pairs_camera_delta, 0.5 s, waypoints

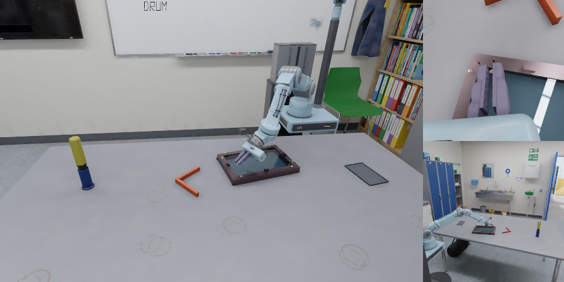R 113 82 1058, -70 68 -21, -60 -40 69, 6. Base. Camera 1414, 0 -88 -48

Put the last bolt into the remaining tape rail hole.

position x=-10 y=+9 z=-3 rotation rx=-0.1 ry=+0.1 rz=+0.0 grip=-6 | base forward=+0 left=+0 turn_left=+0.0
